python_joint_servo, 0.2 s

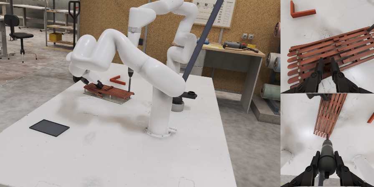R joints 50 -17 2 128 1 68 47, 295 -19 264, 0 2 -100, 8 -100 -2, 35. L joints 146 -59 -114 110 -10 48 -94, 483 8 75, -38 -60 -70, -85 53 0, 20. Camera -16 1429 593, 15 -93 -35, -97 -20 10
right.servo_j([0.876, -0.296, 0.038, 2.241, 0.022, 1.185, 0.819])
right.gripper.move(0.035)
left.servo_j([2.548, -1.034, -1.995, 1.924, -0.176, 0.841, -1.643])
left.gripper.move(0.020)

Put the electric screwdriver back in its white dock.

right.servo_j([0.874, -0.296, 0.041, 2.215, 0.018, 1.217, 0.822])
right.gripper.move(0.020)
left.servo_j([2.543, -1.031, -1.998, 1.936, -0.180, 0.833, -1.643])
